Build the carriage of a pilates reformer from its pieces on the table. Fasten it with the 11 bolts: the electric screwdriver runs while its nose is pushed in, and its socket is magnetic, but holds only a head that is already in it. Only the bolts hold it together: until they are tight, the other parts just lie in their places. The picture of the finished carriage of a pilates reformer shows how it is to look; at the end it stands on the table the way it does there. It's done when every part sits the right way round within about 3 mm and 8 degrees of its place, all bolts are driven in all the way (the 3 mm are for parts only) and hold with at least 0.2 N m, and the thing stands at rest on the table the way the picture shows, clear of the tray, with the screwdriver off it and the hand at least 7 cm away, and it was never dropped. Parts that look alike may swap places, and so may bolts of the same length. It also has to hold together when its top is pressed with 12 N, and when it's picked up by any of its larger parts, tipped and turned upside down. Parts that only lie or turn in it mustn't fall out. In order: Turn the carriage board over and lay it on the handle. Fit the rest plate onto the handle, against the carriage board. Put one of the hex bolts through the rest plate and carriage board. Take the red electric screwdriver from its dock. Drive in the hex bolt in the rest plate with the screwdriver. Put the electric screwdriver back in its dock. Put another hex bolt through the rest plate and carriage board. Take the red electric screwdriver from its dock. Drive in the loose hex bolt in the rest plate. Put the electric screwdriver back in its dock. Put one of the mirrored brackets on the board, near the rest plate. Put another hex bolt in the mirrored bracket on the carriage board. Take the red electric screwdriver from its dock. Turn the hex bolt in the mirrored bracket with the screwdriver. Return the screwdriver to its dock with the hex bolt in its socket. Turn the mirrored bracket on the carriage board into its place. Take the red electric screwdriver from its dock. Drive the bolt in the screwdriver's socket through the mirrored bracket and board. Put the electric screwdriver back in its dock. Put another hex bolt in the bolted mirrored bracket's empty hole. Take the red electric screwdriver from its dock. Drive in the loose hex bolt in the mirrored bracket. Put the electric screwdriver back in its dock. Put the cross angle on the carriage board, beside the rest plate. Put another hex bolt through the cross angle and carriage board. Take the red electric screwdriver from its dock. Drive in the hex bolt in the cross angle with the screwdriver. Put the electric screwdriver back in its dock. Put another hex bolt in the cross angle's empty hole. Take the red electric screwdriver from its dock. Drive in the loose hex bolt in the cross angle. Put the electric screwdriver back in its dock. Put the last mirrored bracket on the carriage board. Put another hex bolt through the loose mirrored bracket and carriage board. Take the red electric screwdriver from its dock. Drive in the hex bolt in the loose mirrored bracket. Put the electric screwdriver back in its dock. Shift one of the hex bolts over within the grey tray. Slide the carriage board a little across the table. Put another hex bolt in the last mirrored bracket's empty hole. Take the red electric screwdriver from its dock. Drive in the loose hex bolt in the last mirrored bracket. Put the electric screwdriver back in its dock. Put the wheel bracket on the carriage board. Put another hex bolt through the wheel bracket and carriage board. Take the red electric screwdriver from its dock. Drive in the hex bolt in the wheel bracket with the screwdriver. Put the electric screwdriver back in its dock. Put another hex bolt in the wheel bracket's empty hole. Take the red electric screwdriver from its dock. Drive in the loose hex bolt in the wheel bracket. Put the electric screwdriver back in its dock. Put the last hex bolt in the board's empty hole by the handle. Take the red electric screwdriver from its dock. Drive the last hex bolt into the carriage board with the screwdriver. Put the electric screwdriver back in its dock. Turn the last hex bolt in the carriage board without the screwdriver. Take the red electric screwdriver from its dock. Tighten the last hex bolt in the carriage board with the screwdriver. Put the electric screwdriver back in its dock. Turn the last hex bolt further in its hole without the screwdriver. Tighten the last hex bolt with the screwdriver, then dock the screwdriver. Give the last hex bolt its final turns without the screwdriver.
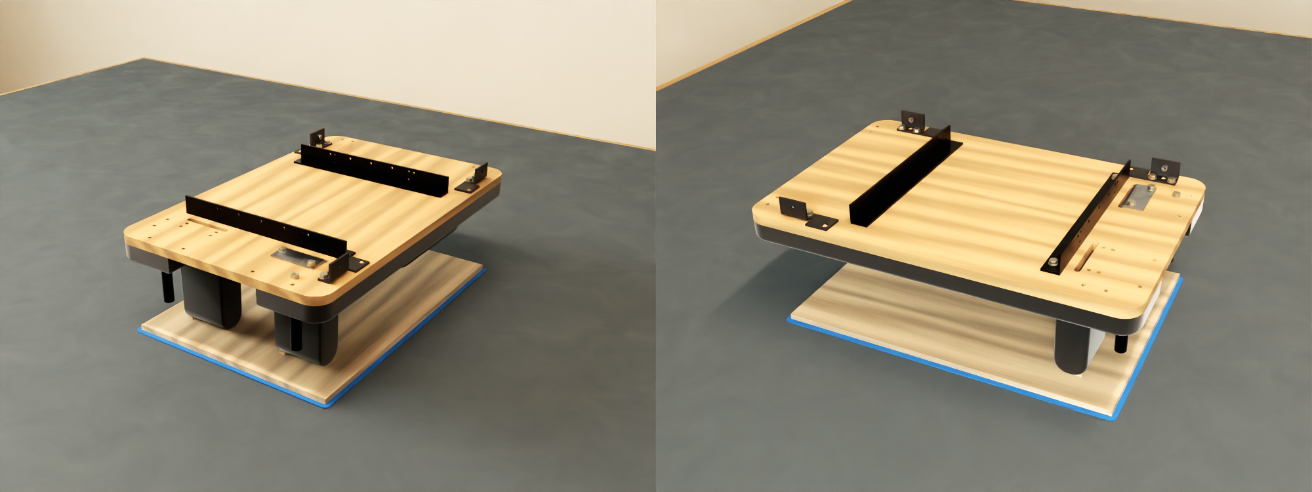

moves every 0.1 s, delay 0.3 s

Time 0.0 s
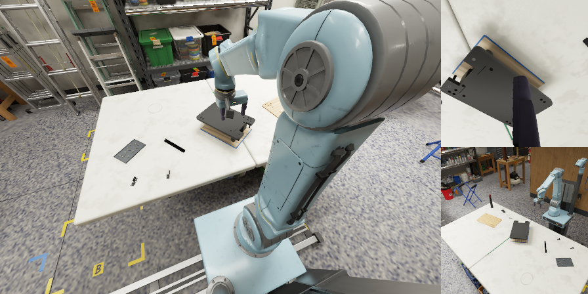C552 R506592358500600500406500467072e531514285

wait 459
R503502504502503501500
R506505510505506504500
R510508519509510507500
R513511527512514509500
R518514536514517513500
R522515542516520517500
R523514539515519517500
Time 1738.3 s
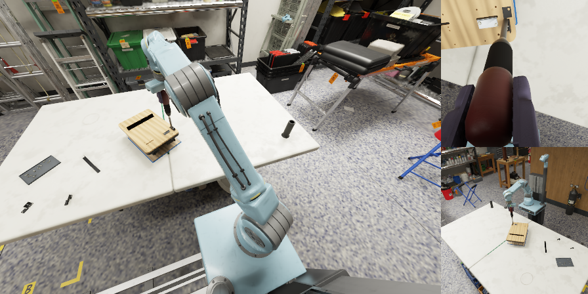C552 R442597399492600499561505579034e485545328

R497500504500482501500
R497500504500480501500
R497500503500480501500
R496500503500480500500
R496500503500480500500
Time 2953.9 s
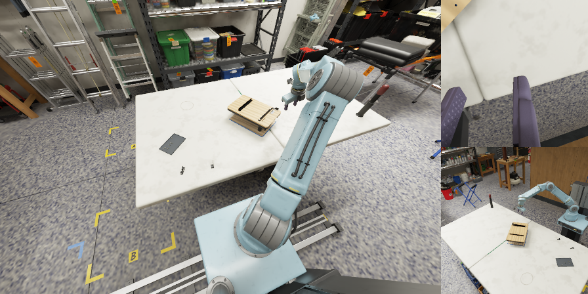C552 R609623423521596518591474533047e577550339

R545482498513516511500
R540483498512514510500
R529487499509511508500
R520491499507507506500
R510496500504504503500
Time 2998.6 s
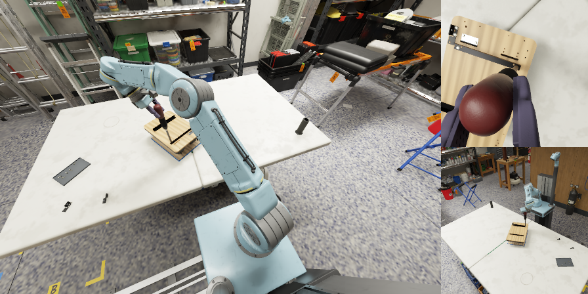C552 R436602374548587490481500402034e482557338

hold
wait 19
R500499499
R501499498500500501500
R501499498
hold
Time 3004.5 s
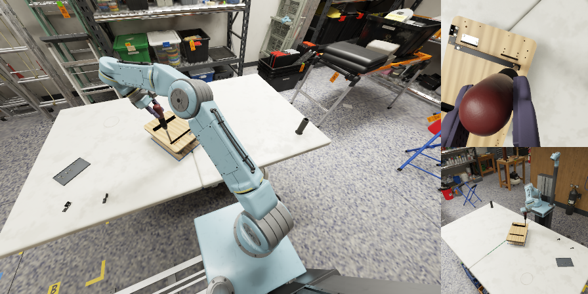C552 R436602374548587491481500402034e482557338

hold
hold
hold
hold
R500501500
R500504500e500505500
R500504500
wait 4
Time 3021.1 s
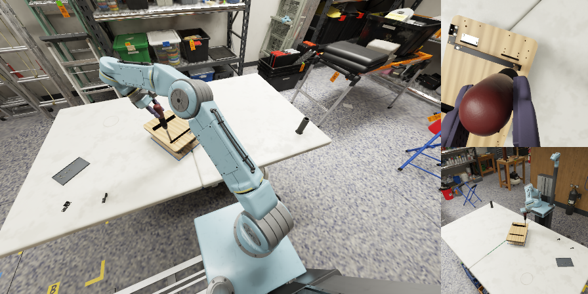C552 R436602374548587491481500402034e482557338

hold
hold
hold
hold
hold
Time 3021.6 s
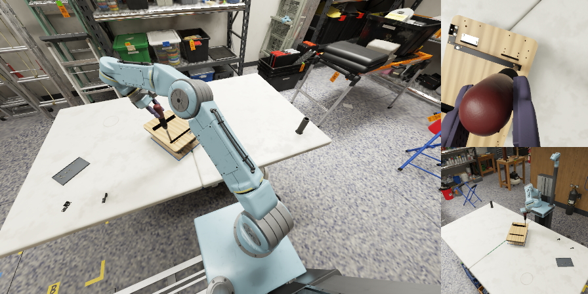C552 R436602374548587491481500402034e482557338

hold
hold
hold
hold
hold
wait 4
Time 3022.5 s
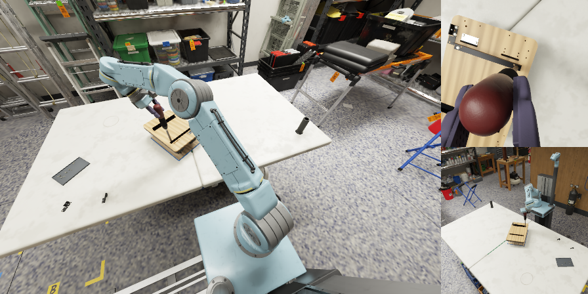C552 R436602374548587491481500402034e482557338

hold
hold
hold
hold
hold
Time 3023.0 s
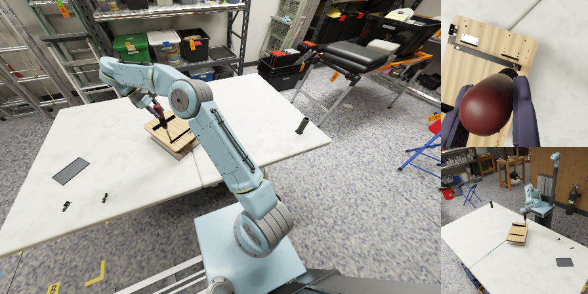C552 R436602374548587491481500402034e482557338

hold
hold
hold
hold
hold
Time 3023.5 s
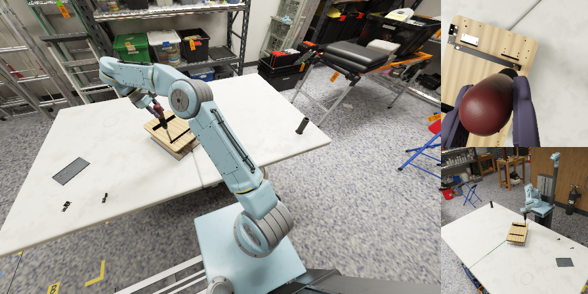C552 R436602374548587491481500402034e482557338

hold
hold
hold
hold
hold
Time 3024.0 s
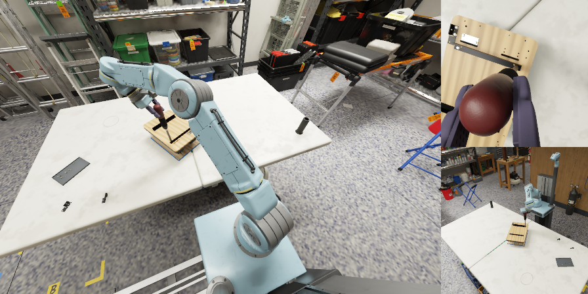C552 R436602374548587491481500402034e482557338

hold
hold
hold
hold
hold
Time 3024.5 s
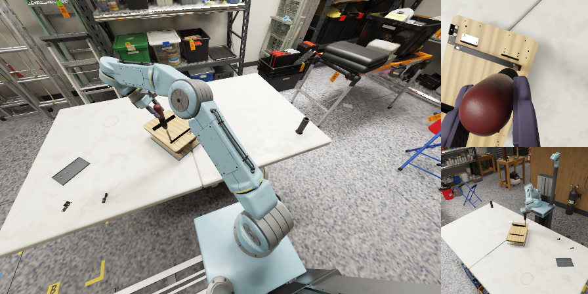C552 R436602374548587491481500402034e482557338

hold
hold
R500501500
R500502500
R500503500
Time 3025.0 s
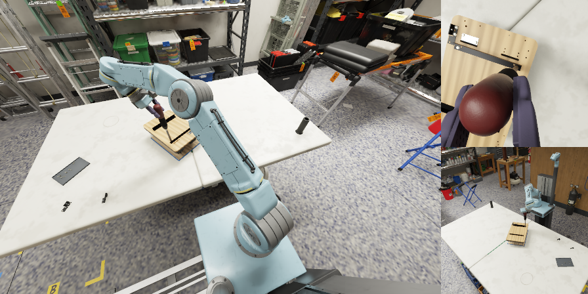C552 R436602374548587491481500402034e482557338

R500503501
R501504501
R501504501
R500504501
R500505501
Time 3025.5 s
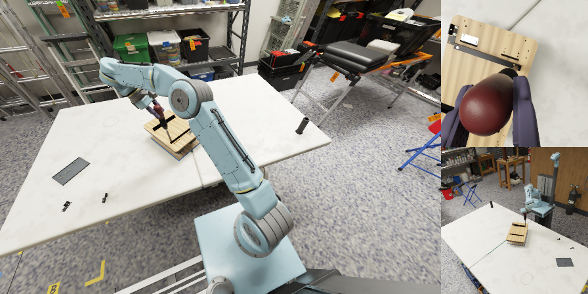C552 R436603374548587491481500402034e482557338

hold
R500504500
R500504500
hold
hold
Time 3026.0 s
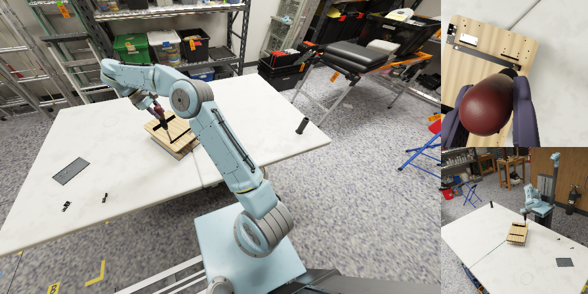C552 R436603374548587491481500402034e482557339

hold
hold
hold
hold
hold
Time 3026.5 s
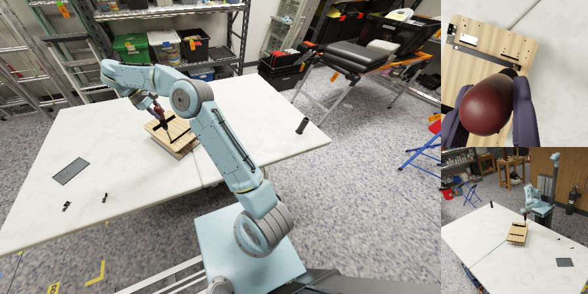C552 R436604374548587491481501402034e482557339

hold
R501504500
hold
R500504501
hold
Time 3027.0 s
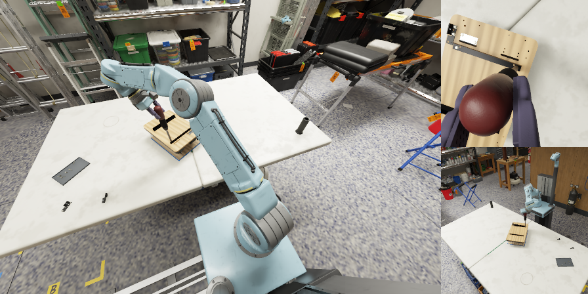C552 R436604374548587491481501402034e482557339

hold
hold
hold
hold
hold
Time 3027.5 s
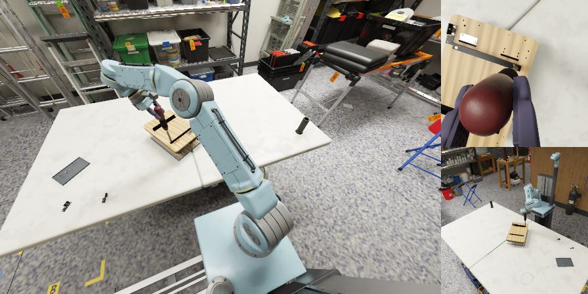C552 R436604374548587491481501402034e482557339

hold
hold
R500504500
hold
R501504501
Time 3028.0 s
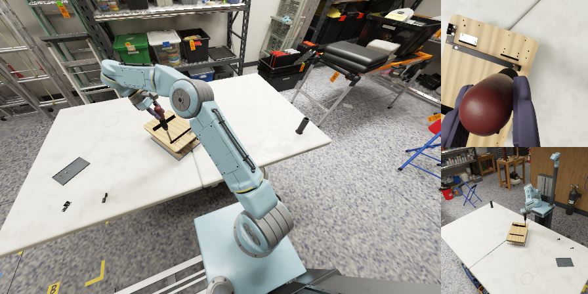C552 R436604374548587491481501402034e482557339

R500504501
R500504501
hold
hold
hold
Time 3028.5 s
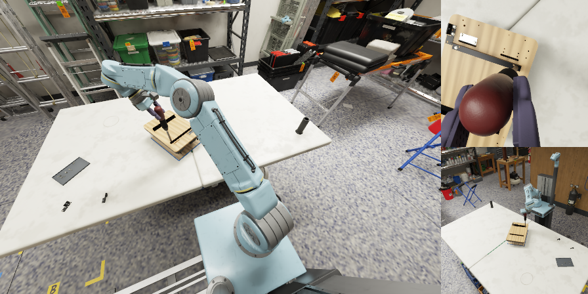C552 R436604374548587491481501402034e482557339

hold
R501504501
hold
R501504501
hold
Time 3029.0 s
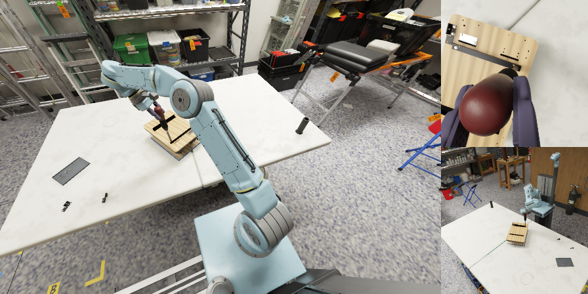C552 R436604374548587491481501402034e482558339

hold
R500504501
hold
hold
R501504501
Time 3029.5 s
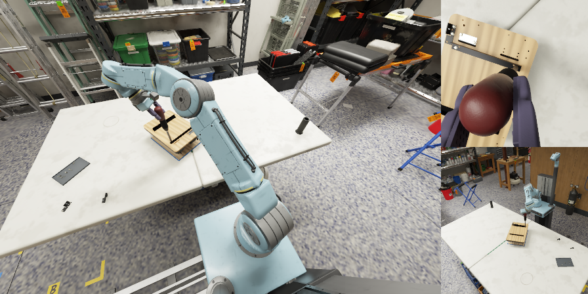C552 R436605374548587491481501402034e483557339

hold
R501504500
hold
hold
hold
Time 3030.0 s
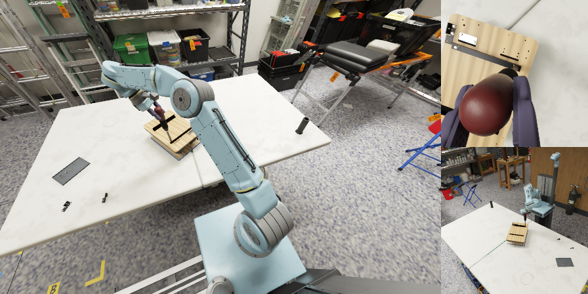C552 R436605374548587491481501402034e483558339

hold
hold
hold
hold
hold
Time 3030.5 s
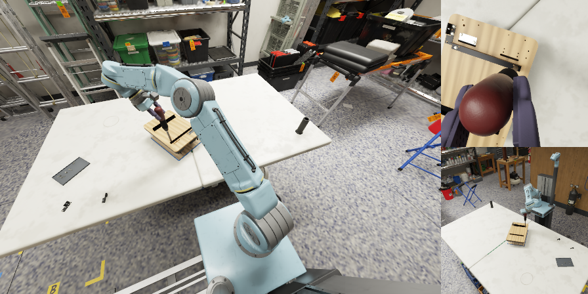C552 R436605374548587492481501402034e483557339

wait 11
R500502501
R500500501
R500499501
R501499500
R501499500
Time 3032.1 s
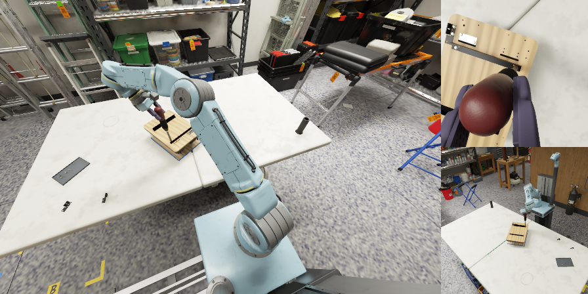C552 R436605374548587491481501402034e483557339

R501498500
R500497500
R500496500
hold
hold
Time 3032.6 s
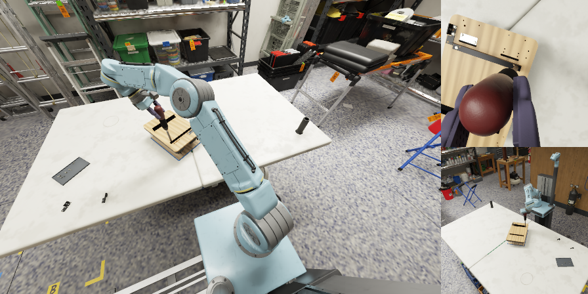C552 R437604374548587491481500402034e483557339

hold
hold
hold
hold
hold
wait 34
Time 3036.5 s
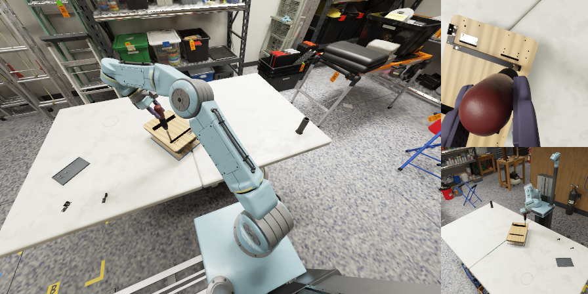C552 R437603374548587491481500402034e483557338

hold
hold
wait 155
R500498500500498500500
R500498500500497500500
R500498500500497500500
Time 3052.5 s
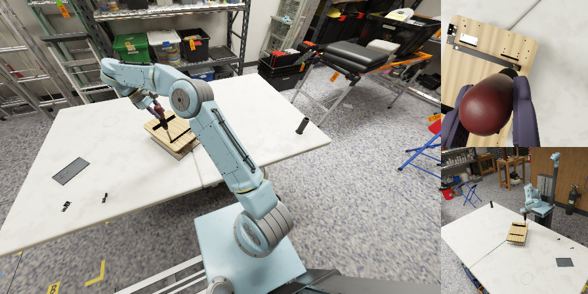C552 R437603374548587491481500402034e483557338

R500498500500497500500
R500498499500497500500
R500499499
R500499499500499500500
hold
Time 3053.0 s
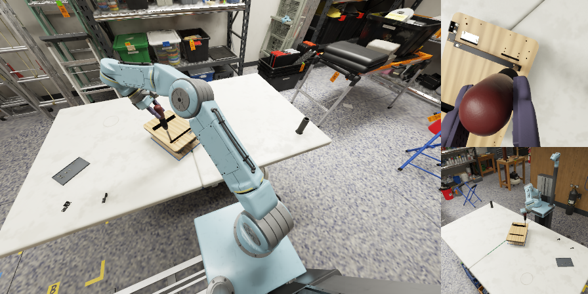C552 R437603375549587493485500401034e483557338

hold
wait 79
R500497500
R500496500
hold
hold
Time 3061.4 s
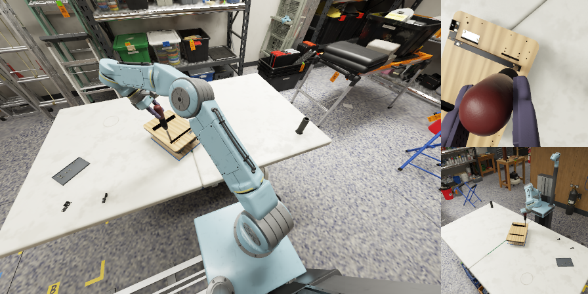C552 R437603374549587494487500401034e483556338

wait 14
R500498500
R500494500
R500491499
R500490499501500500500
R500491500
hold
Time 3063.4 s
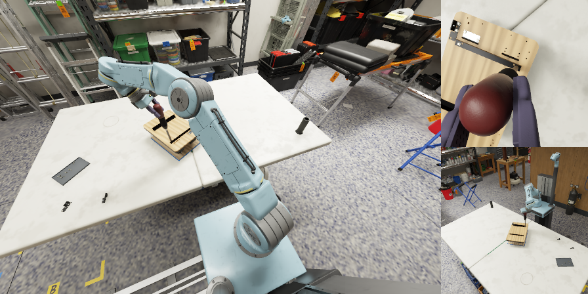C552 R437601374549587494487500401034e482556337

hold
hold
hold
hold
hold
hold
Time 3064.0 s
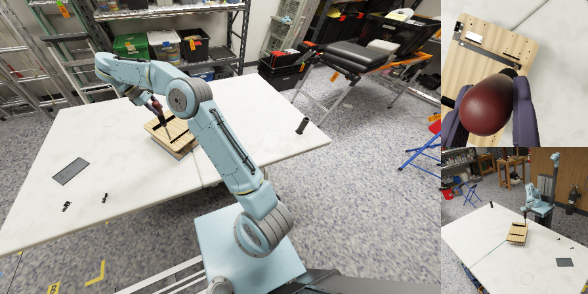C552 R437598374549587494487500401034e482555336

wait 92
R500495500
R500489500
R506484501
R516482503
R529487506e527481505
R538495510
R545500512
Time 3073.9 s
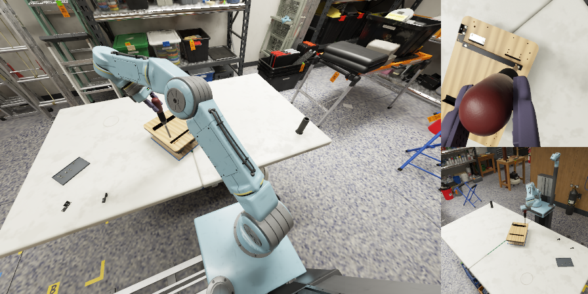C552 R439593375549587494488500401034e482553334

R549500511
R552498509
R554497509e544481498
R554498510
R551498512
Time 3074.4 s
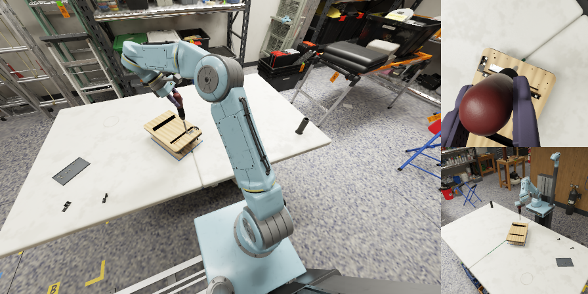C552 R462592380549587494487500401034e501543337

R549498512
R549497511
R550498510e530491492
R550498511
R552499512
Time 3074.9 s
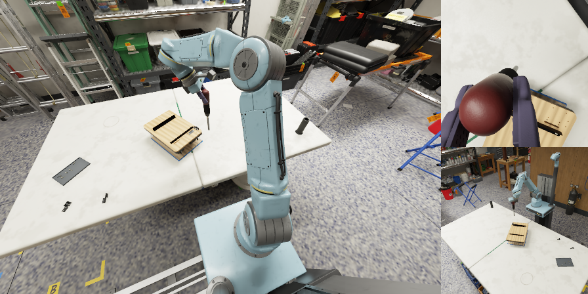C552 R491591385549587494487500401034e522534334

R552498512
R553498511e525496492
R552498511
R551499510
R550499510
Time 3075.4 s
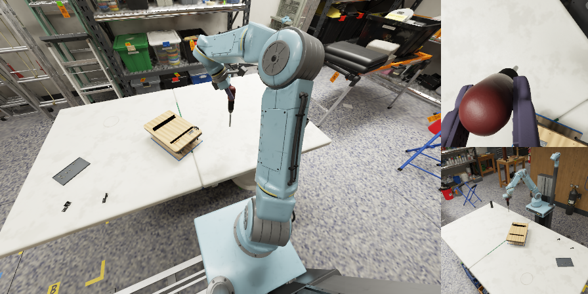C552 R519591391549587494487500401034e537530329

R550500510
R550501510e521502498
R550501511
R551501512
R550500511
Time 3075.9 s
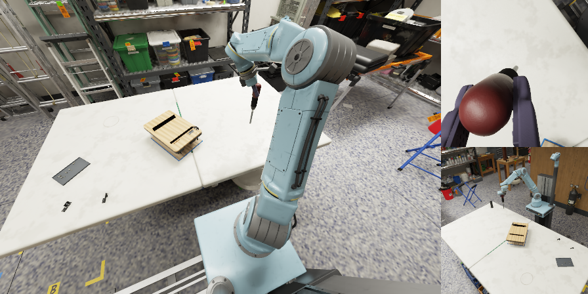C552 R547591397549587494487500401034e548529325

R550499511500500500500
R550498511e521508504
R549499510
R550498509
R550496510
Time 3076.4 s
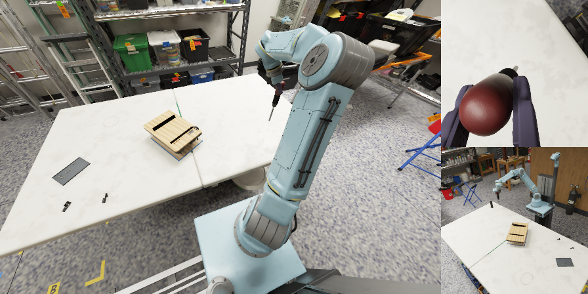C552 R575591403549587494487500401034e558532326

R552496511
R552498512e522518511
R552500512
R552501511
R547501509
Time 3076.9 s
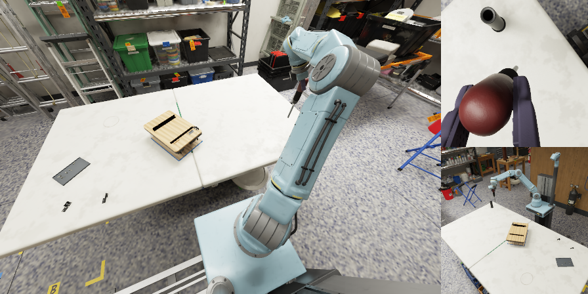C552 R603591408549587494487500401034e569538330

R541500508
R533500506
R524502505500499500500
R515504503
R507506501
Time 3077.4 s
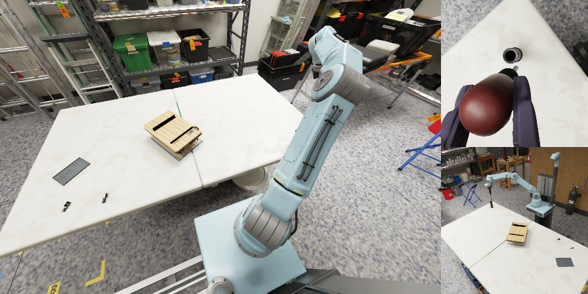C552 R629591413548587494487500401034e579550338

R502506500
R500504500
R499502500
hold
hold
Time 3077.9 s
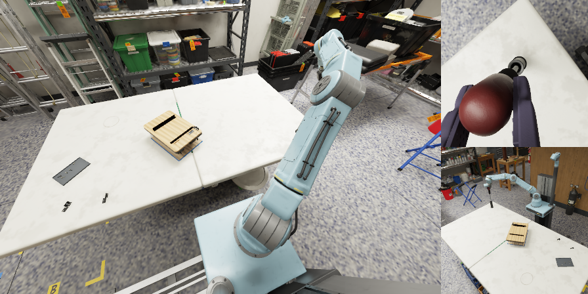C552 R635594414549587494488500401034e582556341

R500499500
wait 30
R500500500
R500506500
R500514500
R500523501e508505498
R501530502
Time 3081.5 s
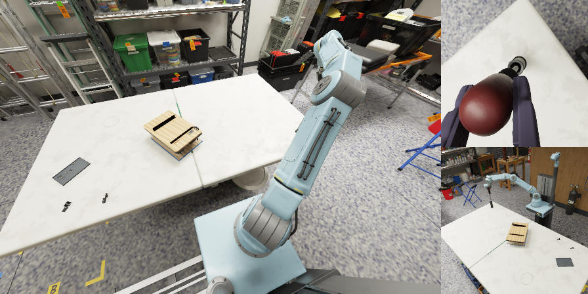C552 R635595414549587494488500401034e582556341

R502535501
R501534500
R500532500
R499528500
R499521500
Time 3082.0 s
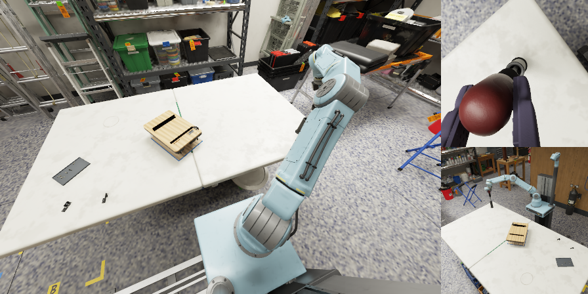C552 R635609415549587494488500401034e586558340

R500513500
R500506500
hold
hold
hold
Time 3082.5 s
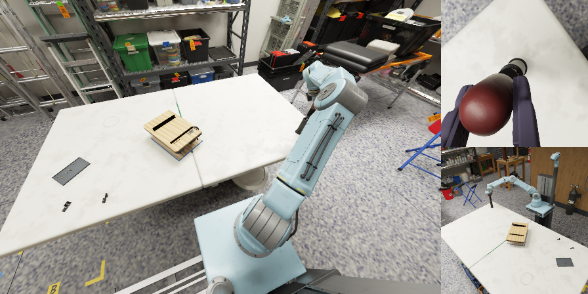C552 R635622415548587494488500401034e589562341

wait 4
R499501500
R499503500
R499504500
R499504500
R499503500
R499502500
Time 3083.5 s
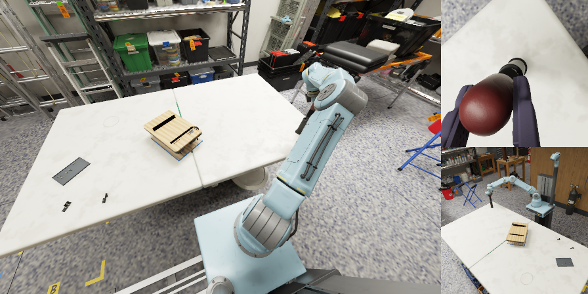C552 R635624415548587494488500401034e589562341

R499501500
R499500500
R499500500e504501498
hold
R500501500
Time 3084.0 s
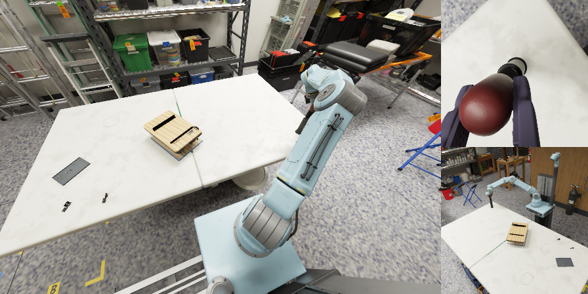C552 R635626415548587494488500401034e589563342

hold
R500501500
R500501500
R499501500
R498501500
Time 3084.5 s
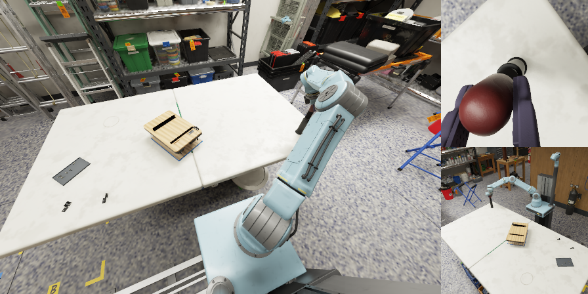C552 R634627415549587494488500401034e590563341

R498502500
R499499500
hold
hold
hold
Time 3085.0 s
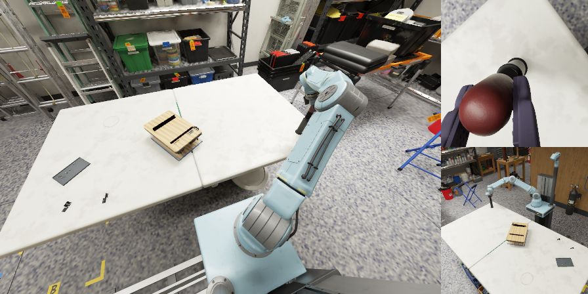C552 R634627415549587494488500401034e590563342

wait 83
R499500500500500501515
R499500500500500501512
hold
hold
hold
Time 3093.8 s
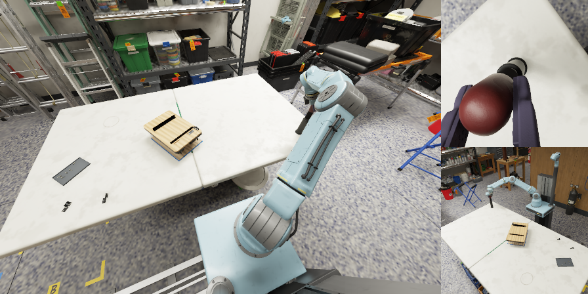C552 R634627415549587494488500401041e590563342

R500500499
R500500498
R501499498
R501498497
R500493497
R500488497
